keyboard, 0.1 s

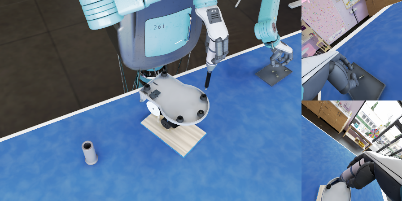R 184 587 649, 4 100 -3, 27 -4 -96, 27, tips 8 27 124, 25 68 125, 6 71 125. L 571 928 940, 5 98 -17, -95 0 -30, 4, tips 18 -33 106, 19 -61 107, 6 -44 74. Base. Camera 980, 0 78 63, 100 0 0

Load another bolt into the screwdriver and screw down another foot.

R> a1 f7 x15 L> x1
